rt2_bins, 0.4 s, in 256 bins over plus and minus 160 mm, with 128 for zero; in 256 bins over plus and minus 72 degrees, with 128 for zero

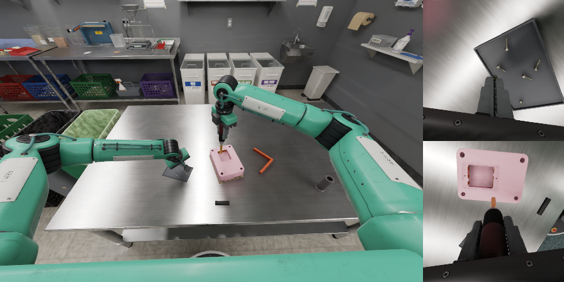R 603 -65 274, 0 1 -100, -87 -50 0, 30. L 607 142 51, 31 -8 -95, -49 84 -23, 2. Base. Camera 138 -2 708, 70 -2 -72, -3 -100 0

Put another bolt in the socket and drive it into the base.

0 128 128 128 128 128 128 233 124 120 133 149 114 78 255 128 128 128
